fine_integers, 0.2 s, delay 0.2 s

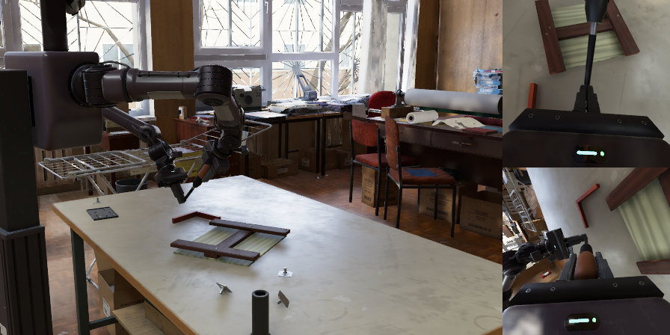R 494 -128 231, 2 71 -70, -18 -69 -70, 35. L 496 5 112, 0 -63 -78, -100 1 0, 2. Base. Camera -688 -1566 651, 68 70 -21, 71 -70 0
49444,-12847,23050,-23429,2218,588,3450,49629,512,11203,18193,-18366,6458,157,0,0,0

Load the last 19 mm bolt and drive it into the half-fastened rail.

49422,-12891,23298,-23449,2182,690,0,49710,588,11301,18221,-18354,6471,1557,-2,2,-1
